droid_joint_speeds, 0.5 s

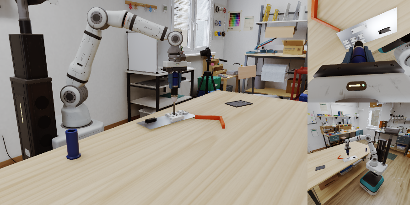R joints 56 17 93 -1 69 62, 346 -431 931, 0 -1 -100, -88 47 0, 33. Torso joints 306. Base. Camera -614 -1079 1147, 75 61 -25, 63 -78 0

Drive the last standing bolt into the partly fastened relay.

[-0.17, 0.27, -0.37, -0.22, 0.38, 0.22, 1.00, 0.000, 0.000, 0.000, 0.000]
